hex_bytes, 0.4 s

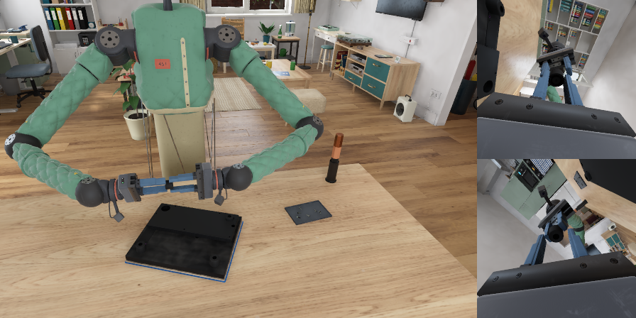R -231 559 776, 98 0 19, -10 87 49, 44. L -197 559 781, -98 0 -20, 0 -100 0, 28. Base. Camera 758, 1 51 86, 100 -1 0

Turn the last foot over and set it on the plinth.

7FA80681F8008008009A3800800800800800800FFF800800800
